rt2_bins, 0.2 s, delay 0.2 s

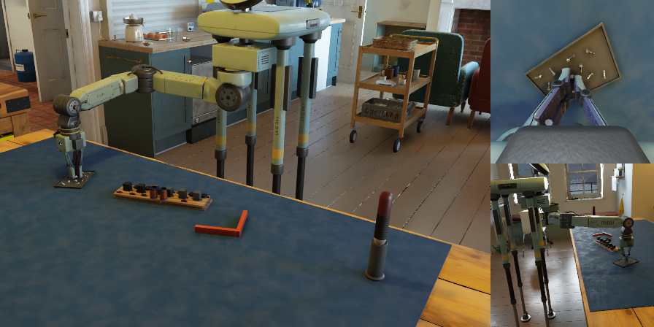R 702 -357 26, 0 0 -100, 100 -5 0, 6. Base. Camera 1723 986 707, -79 -49 -37, -53 85 2

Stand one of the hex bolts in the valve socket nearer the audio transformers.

0 128 145 151 128 128 151 242 128 128 128
